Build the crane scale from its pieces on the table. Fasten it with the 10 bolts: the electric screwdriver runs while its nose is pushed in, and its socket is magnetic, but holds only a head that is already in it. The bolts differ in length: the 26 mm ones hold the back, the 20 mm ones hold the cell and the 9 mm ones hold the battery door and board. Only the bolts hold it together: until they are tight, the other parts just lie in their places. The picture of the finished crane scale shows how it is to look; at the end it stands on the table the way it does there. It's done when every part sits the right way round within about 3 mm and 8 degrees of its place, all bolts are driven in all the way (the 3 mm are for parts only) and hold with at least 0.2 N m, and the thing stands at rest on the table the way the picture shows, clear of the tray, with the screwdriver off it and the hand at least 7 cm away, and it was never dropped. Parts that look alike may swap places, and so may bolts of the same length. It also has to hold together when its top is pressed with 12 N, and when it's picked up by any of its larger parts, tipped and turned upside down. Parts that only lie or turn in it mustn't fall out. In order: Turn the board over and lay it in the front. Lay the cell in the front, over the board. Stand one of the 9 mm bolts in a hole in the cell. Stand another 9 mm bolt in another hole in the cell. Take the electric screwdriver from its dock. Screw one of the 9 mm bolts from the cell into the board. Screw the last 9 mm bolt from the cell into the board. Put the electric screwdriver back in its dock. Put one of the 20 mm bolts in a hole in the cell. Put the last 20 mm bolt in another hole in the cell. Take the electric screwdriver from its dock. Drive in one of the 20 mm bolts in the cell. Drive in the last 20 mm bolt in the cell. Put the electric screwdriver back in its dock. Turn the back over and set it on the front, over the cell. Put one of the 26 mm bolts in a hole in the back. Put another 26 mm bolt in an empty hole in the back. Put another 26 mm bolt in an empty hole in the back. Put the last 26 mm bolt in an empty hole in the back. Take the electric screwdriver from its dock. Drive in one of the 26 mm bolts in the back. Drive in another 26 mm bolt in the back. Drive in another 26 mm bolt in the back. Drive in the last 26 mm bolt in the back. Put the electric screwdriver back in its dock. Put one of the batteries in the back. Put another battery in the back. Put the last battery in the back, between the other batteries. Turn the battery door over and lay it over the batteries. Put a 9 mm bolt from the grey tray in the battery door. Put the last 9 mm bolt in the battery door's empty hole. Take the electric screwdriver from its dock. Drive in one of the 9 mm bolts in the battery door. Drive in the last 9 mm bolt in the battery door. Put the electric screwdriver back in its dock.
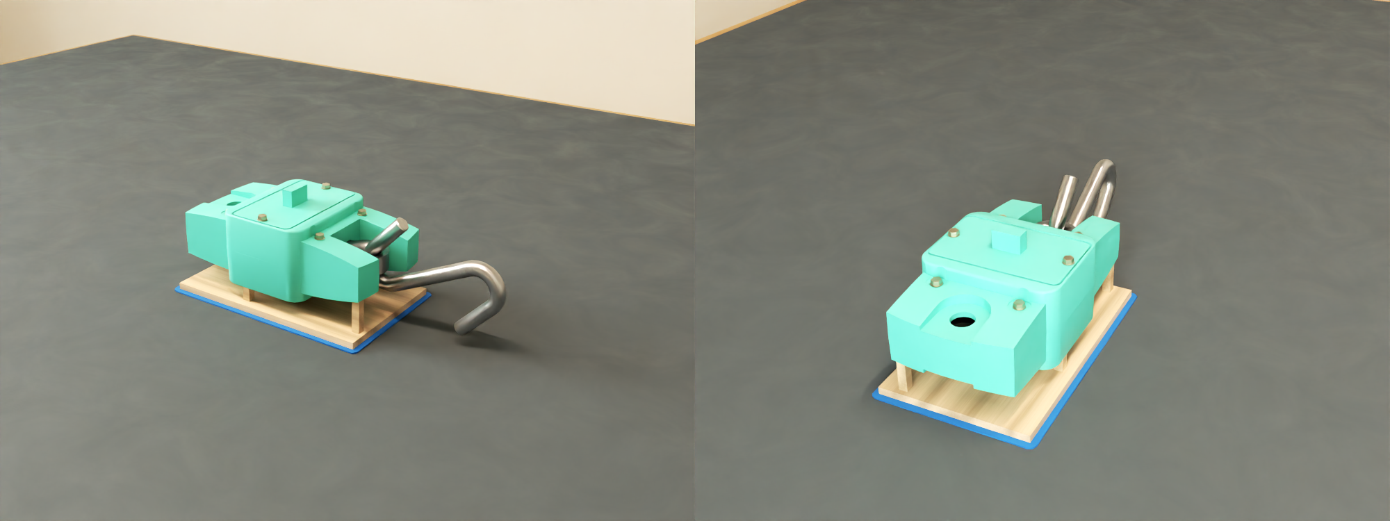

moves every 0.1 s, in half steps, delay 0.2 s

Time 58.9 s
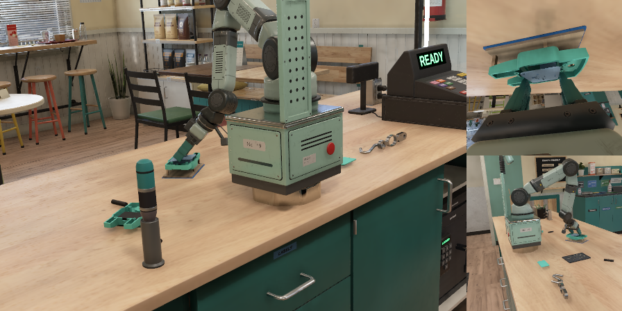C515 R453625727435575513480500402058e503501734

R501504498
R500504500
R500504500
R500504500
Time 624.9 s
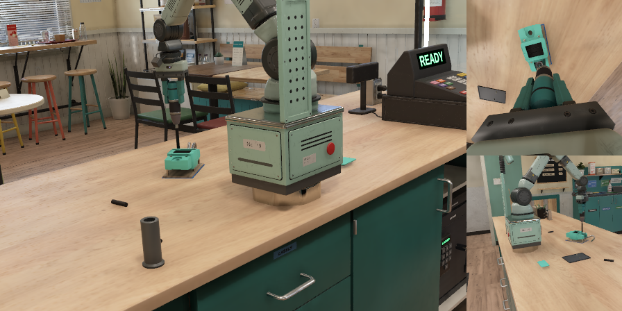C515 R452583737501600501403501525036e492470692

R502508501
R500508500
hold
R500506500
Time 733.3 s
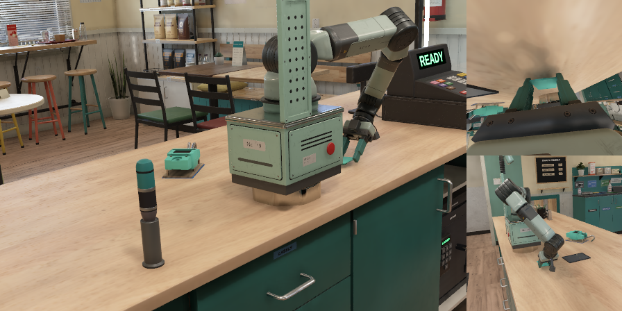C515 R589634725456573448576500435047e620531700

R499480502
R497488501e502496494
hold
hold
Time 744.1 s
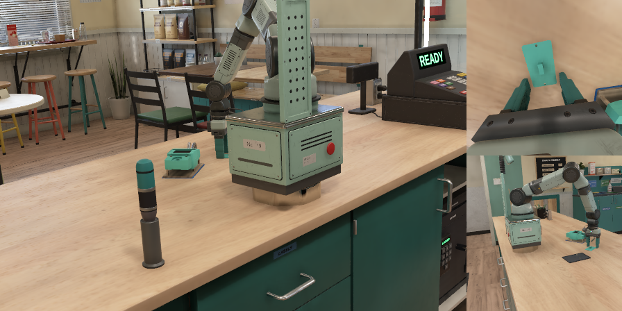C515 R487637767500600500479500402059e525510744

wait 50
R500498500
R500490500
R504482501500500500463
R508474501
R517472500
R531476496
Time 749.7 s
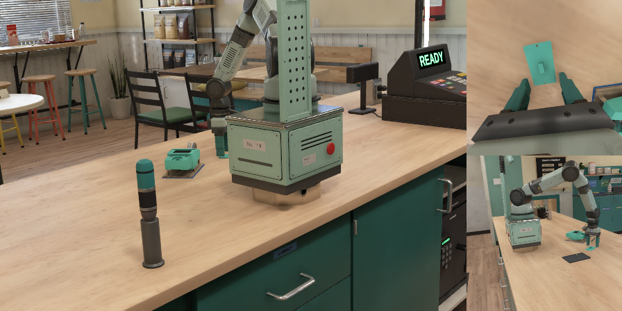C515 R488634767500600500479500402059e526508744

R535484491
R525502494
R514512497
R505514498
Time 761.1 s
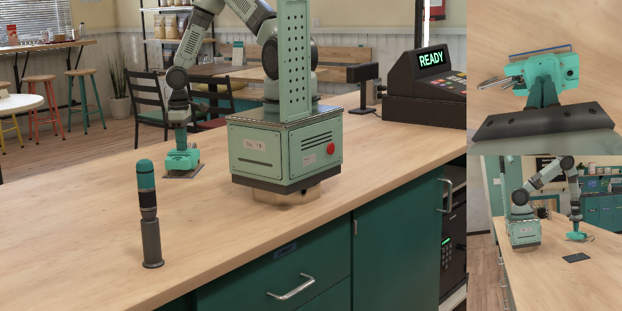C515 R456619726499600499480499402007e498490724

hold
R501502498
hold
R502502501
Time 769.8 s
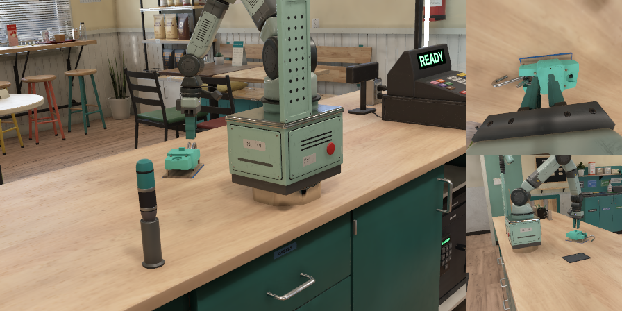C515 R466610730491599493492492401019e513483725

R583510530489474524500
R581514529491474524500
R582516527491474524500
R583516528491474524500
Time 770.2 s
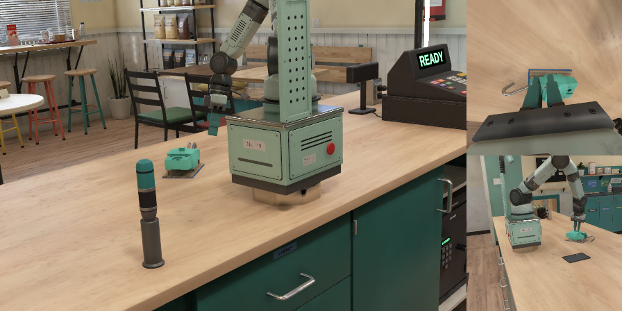C515 R483611737477595480514483402015e545491735

R582516527492476527500
R583518528494476528500
R578518526494476528500
R580520525496476528500e597596463
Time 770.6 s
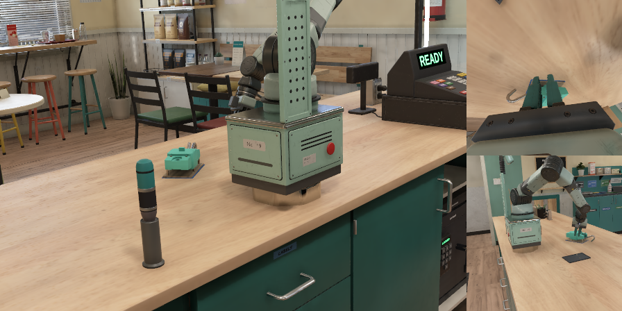C515 R501614743464588469536482408015e577508736

R583522524495478530500
R575524523496480528500
R569530521499482527500
R560536517501484522500
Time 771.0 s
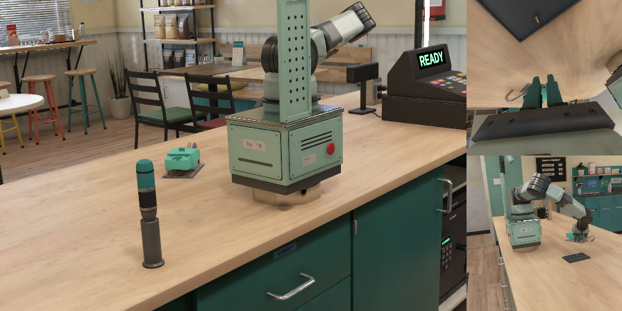C515 R516618748454579460552488416015e598528728

R546538513500488517500
R526538510498494510500
R511534506499498504500
R501524503
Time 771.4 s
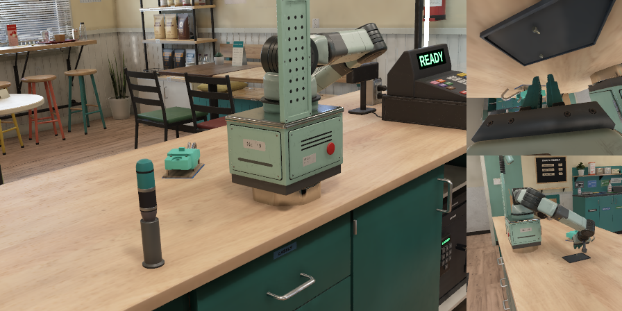C515 R530624752445569453564498423015e604543724

R500514500
R500508500
hold
hold
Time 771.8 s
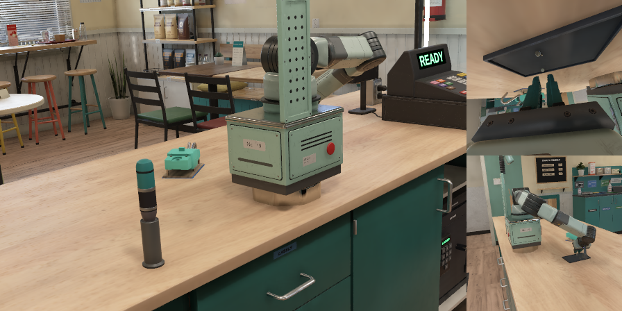C515 R532631753443566451565500424015e604548724

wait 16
R500500500500500500503
hold
R500500500500500500497
R501504498
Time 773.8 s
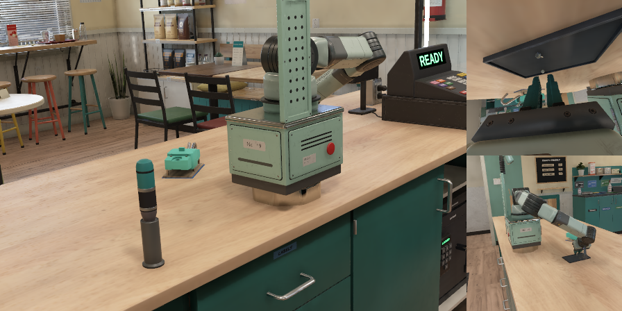C515 R532631753444567451565500424015e604548724

R499508497
R501510498
R501510498
R501508498
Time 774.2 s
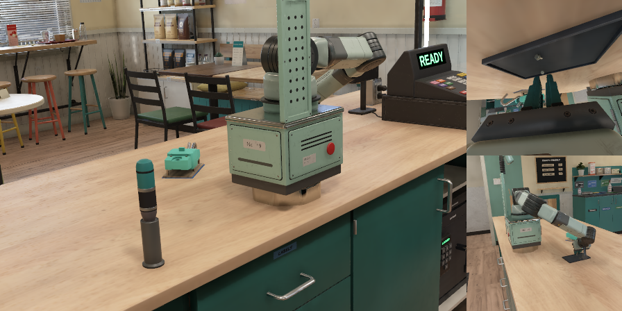C515 R532632753444567451565500424012e604549724

R500506500
R499506502
R500506500
R500504500
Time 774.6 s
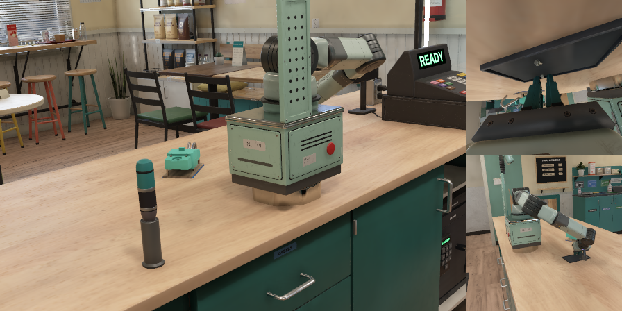C515 R532634753444567451565500424012e603550724

R500500500
hold
hold
hold
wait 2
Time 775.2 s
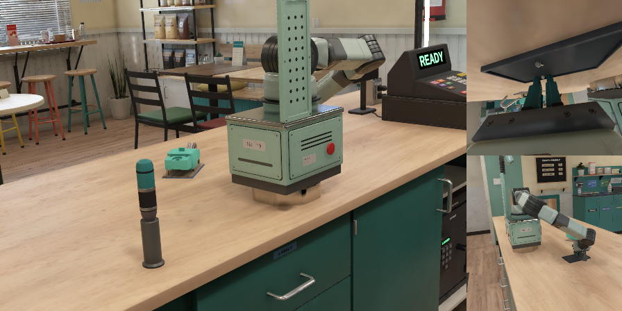C515 R532634753444567451565500424012e603550724

hold
R500500500500500500487
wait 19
R500494500
R500482500
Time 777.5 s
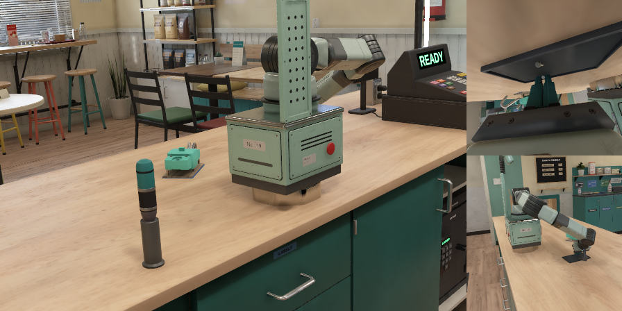C515 R532634753444567451565500424006e603550724

R492466497499500496500
R479450494500504489500
R458444491499508480500
R441452487498512471500
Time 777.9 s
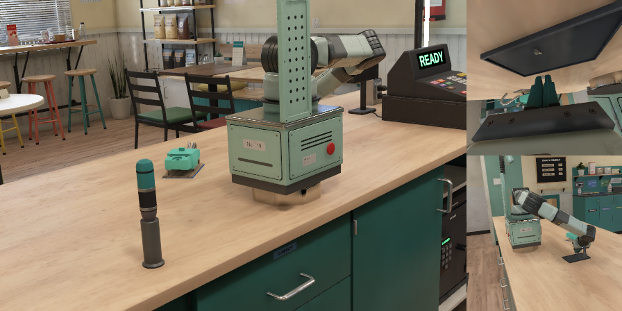C515 R531629753445568451565498424006e603547725

R433464486496514469500
R433472486497514467500
R431476486498514465500
R433478486500516466500e415432535
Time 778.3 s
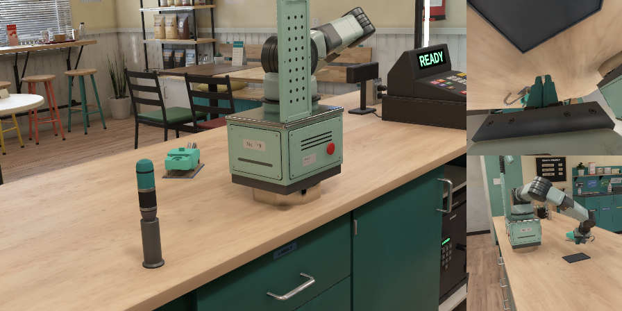C515 R519620750456578455556484419006e596530730

R433480486501518468500
R433480486501518468500
R431484484502518467500
R430488483503518467500
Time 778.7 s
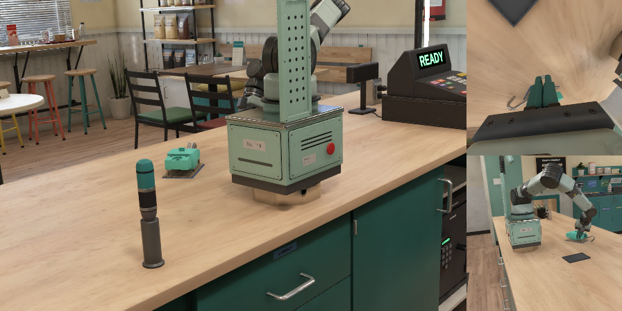C515 R504615747472587459540472413006e578515738

R433490484505518468500
R435488485505518468500
R433486484505518468500
R433486484507518469500
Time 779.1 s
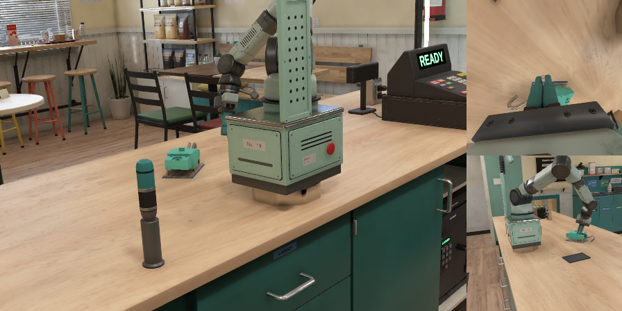C515 R489613743489593464520467408006e554503741

R433488480509518469500
R432488477509518469500e394490481
R434490478511518470500
R434494478511520470500
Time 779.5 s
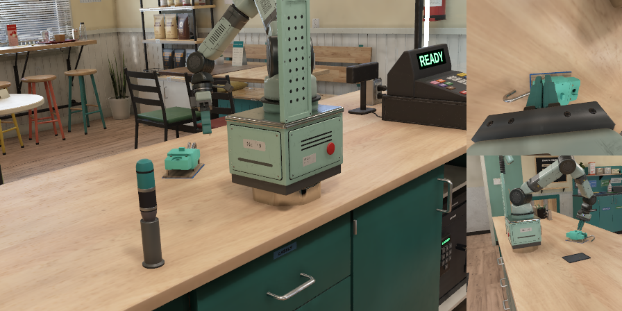C515 R477610739505595469502469405006e528497739

R434496478513520471500
R434498478513518471500
R437500479515516471500
R439504480514516473500
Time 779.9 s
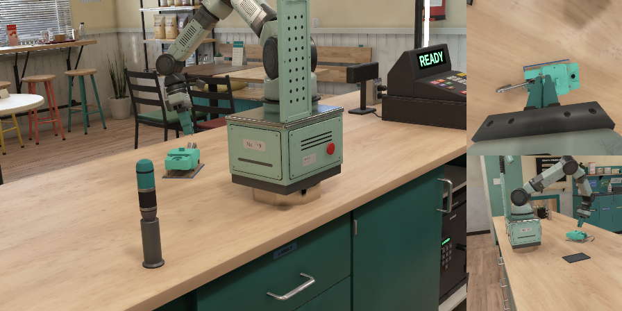C515 R460608734525594476480481404006e506498733

R447514483513516477500
R455526484511514481500
R468534488509508486500
R484536496e475540499
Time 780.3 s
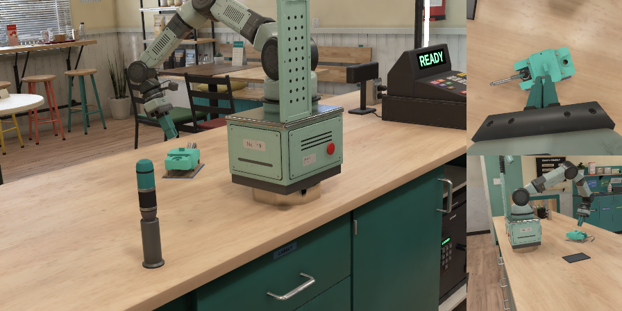C515 R448610730540590481466495406006e487504726

R496532501
R500524500
R499514497500500500500
hold
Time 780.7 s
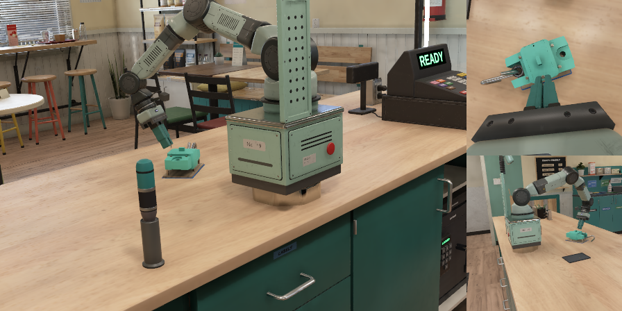C515 R445617729544588482464499407006e480513724

hold
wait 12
R502502501
R501504503
R499506502
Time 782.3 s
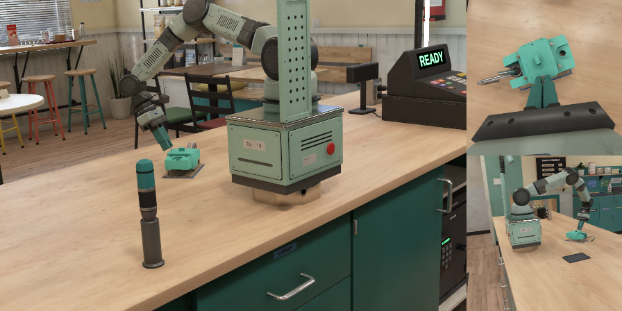C515 R445618729544588482464500407006e480514724

R500506500
R500506500
R500504500
R500504500
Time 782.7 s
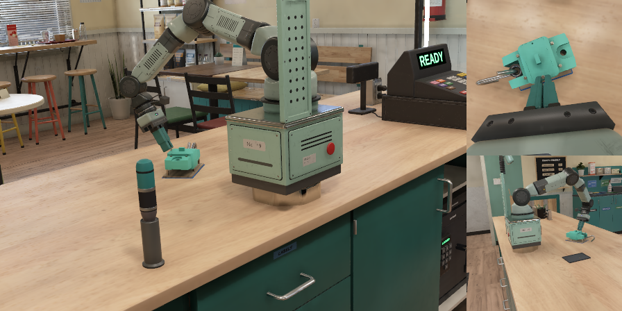C515 R445619729544588482464500407006e480515724

hold
R500504500
hold
R501502498
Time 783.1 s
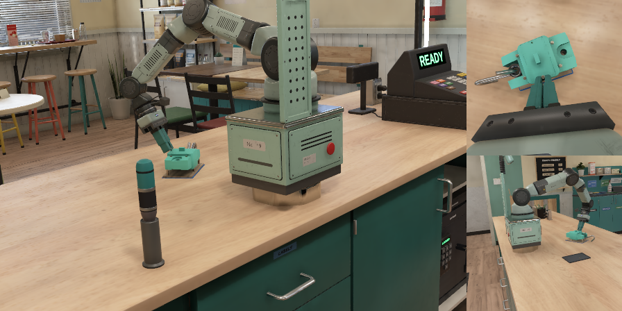C515 R445620729544588482464500407006e479515725

hold
hold
R500502500
hold
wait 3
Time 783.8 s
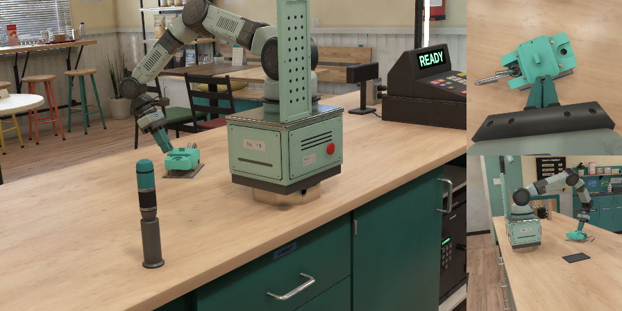C515 R445621729544588483464500407006e479516724

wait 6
Re462478452
hold
hold
R502502501
hold
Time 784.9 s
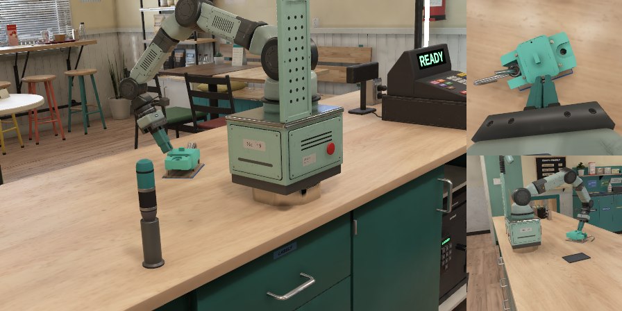C515 R445621729544588482463499407006e475513719

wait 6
R502502501500500500515
R502502501500500500505
hold
hold
hold
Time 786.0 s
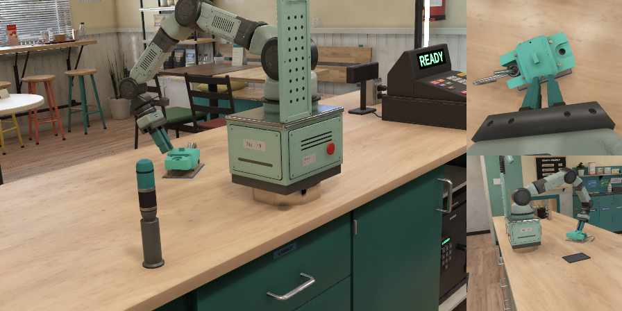C515 R444620728543588482464499407020e475512718

hold
hold
hold
hold
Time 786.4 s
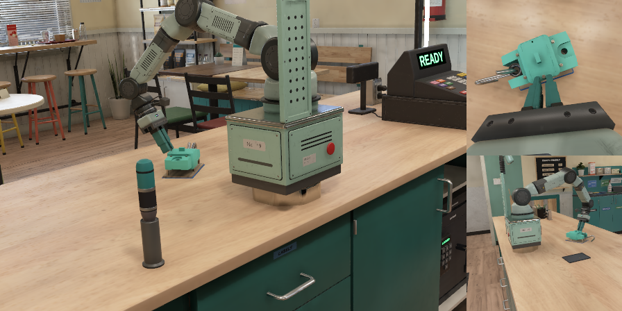C515 R445621729543588483464500407012e475512718

hold
hold
hold
hold
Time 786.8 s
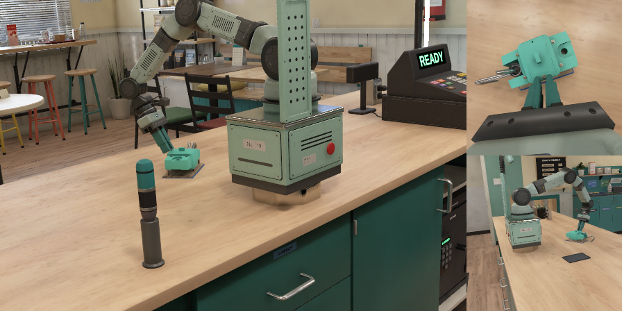C515 R445621729544588483464500407012e475512718

hold
hold
hold
hold
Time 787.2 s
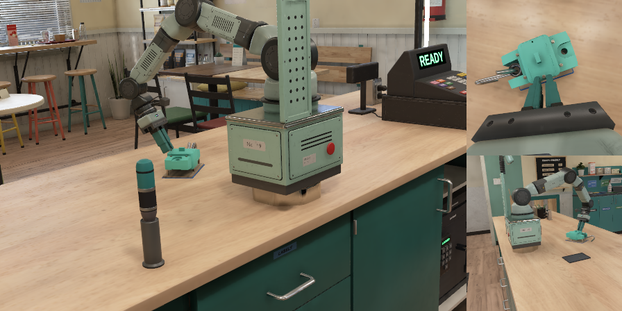C515 R445621729544588483464500407012e475512718

hold
hold
hold
hold
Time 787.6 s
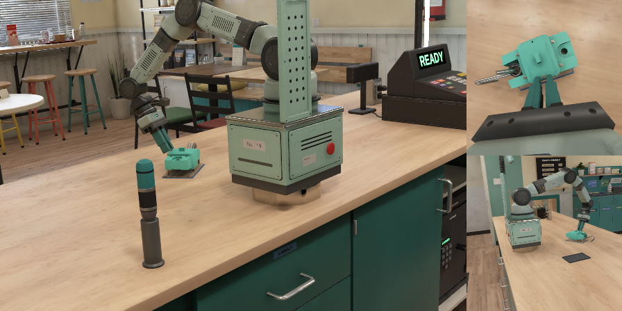C515 R445621729544588483464500407012e475512718

hold
hold
hold
hold
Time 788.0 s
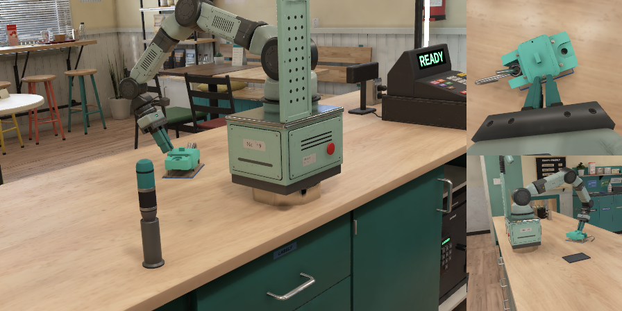C515 R445621729544588483464500407012e475512718

hold
hold
hold
hold
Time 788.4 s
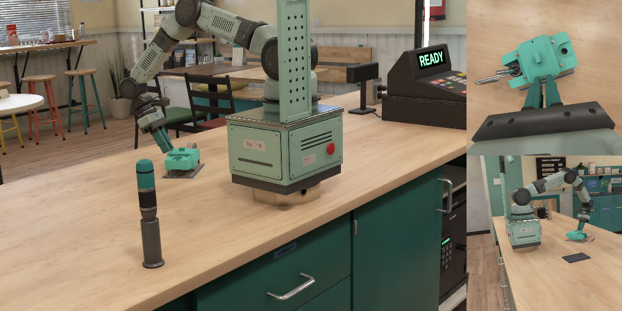C515 R445621729544588483464500407012e475512718

hold
hold
hold
hold
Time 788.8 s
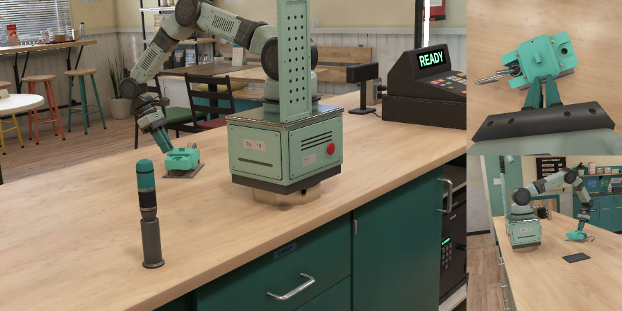C515 R445621729544588483464500407012e475512718

hold
hold
hold
hold
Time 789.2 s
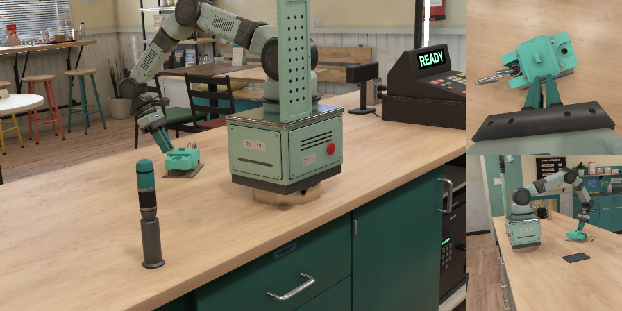C515 R445621729544588483464500407012e475512718

hold
R501496496
R501486496
R506470500500504500500
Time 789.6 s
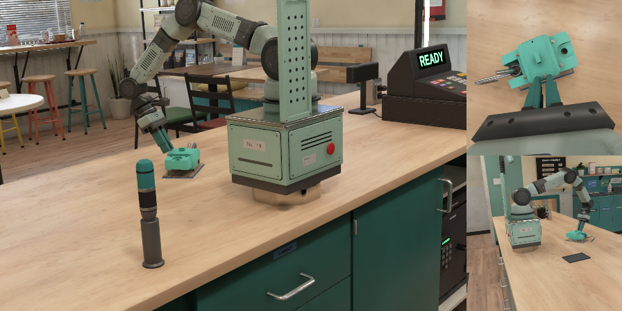C515 R445621729544588483464500407012e475512718

R514452507499508502516
R534452512501518504500
R555462520501528509500
R568476525498534510500
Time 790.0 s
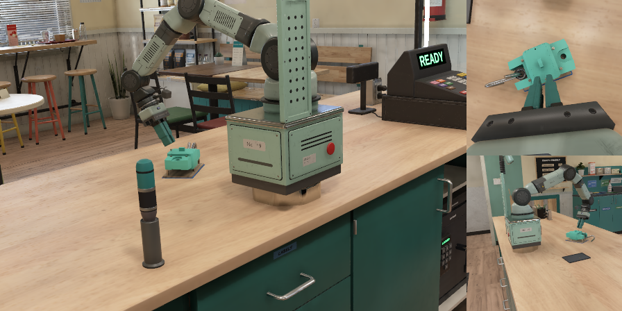C515 R447613730542589481460499408016e477507718

R571486526498538510500
R568496525499538508500
R570500525497536508500
R571502526495536507500
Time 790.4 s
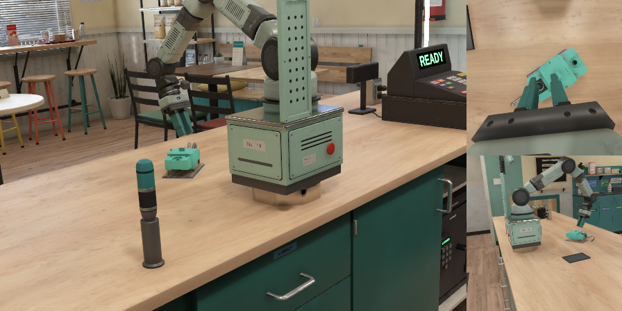C515 R460609734531591473440496420027e491496723

R570504523494536506500
R572504524492538504500
R572506524492538504500
R570506525490536503500
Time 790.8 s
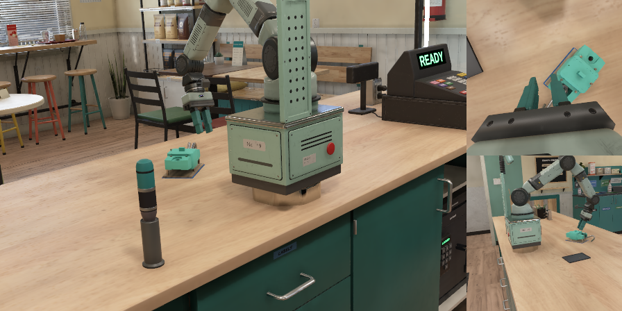C515 R477609740516591462419490442027e505492729

R572506524488536504500
R572508524487536502500
R574508525487536502500
R571508526487534502500
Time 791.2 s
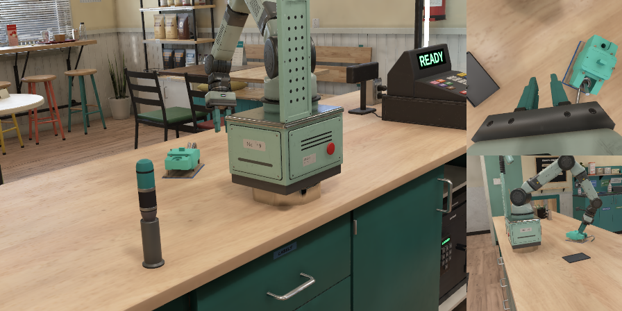C515 R492611746502588453407484467027e519493734

R574510525485536499500
R571510521484534498500e565530521
R571510521482532498500
R573514522480532497500
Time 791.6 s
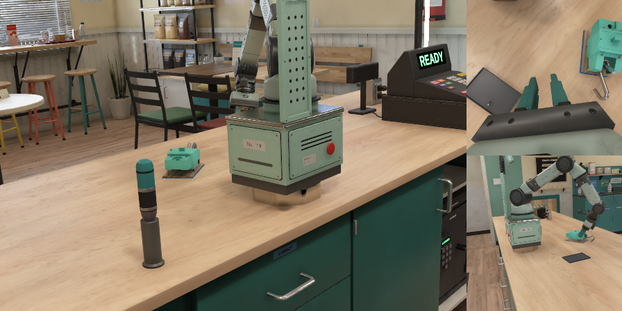C515 R507613751488583445402482495027e533497739

R573518520480532497500
R572518520480530497500
R571520521478530496500
R572522520476528496500
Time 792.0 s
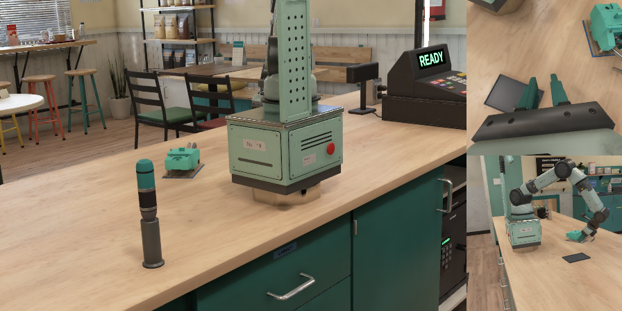C515 R523616756475574438403485521027e545505743

R567524516476526496500
R561532514479524494500
R550538514482518496500
R536542511486512497500
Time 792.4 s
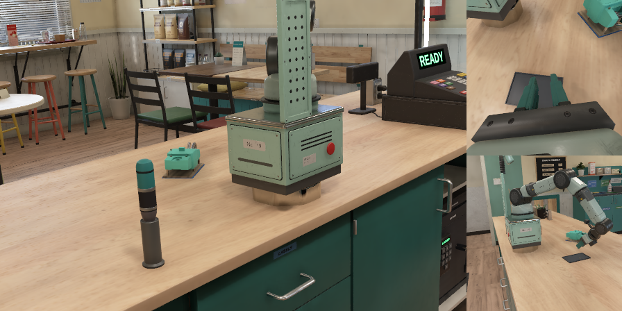C515 R536620760465565432409493540027e555519747

R519542505492508497500
R508534501
R502522501
R497510501
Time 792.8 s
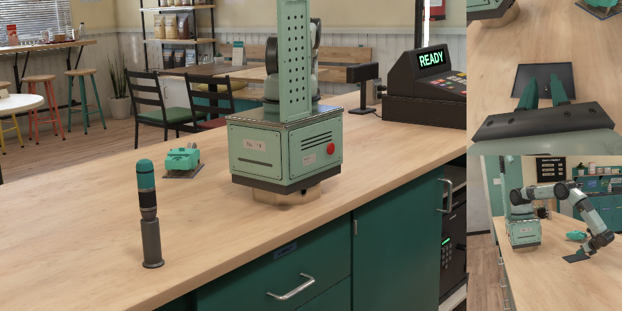C515 R545629762460559430413500550027e560533748

R498506499
hold
hold
hold
